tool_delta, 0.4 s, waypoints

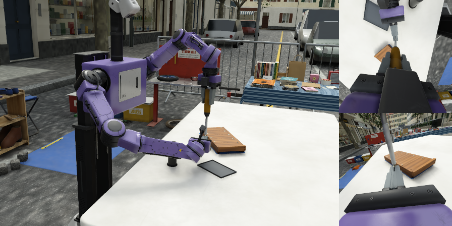R 184 543 1450, 33 7 94, 94 0 -33, 2. L 187 359 1458, 0 100 0, -79 0 62, 30. Base. Camera 1392, 1 28 96, 100 -3 0

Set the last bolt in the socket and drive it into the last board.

R500500500500500500498 L500502510500500500470
